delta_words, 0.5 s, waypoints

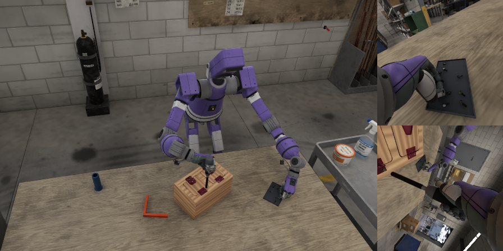R 159 1057 888, 52 34 -78, 81 9 58, 0, tips 65 96 78, 21 30 74, 6 27 62, -11 24 60. L 586 1388 1032, -27 96 3, 15 1 99, 0, tips 18 -38 105, 19 -55 107, 6 -43 73, -10 -40 65. Base. Camera 1386, 2 64 77, 100 -3 0

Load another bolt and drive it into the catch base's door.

R right 0 tipaway 0t500499502i500500496m499502499r500502496 L down 2 tipaway 0t500497499i501504499m500500494r500499494 B500500500
